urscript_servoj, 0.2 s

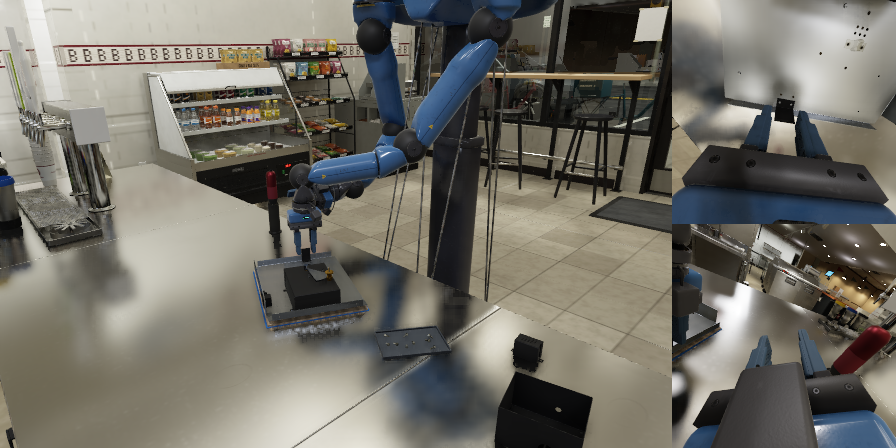R joints -11 -30 97 -128 -34 98, 417 -250 156, 97 -26 -2, -20 -79 58, 41. L joints -36 28 55 0 -82 -79, 497 -88 53, 1 0 -100, 91 -42 1, 35. Torso joints 752. Base. Camera 1241 932 597, -61 -71 -35, -76 65 -3
servoj([-0.1926, -0.5306, 1.6855, -2.2343, -0.5882, 1.7190]) # right
rq_move(145) # right
servoj([-0.6294, 0.4905, 0.9516, -0.0001, -1.4329, -1.3718]) # left
rq_move(161) # left
set_torso([0.752])
set_base([0.000, 0.000, 0.0000])

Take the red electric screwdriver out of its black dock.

servoj([-0.6294, 0.4850, 0.9823, -0.0001, -1.4581, -1.3719]) # left
set_base([0.000, 0.000, -0.0001])
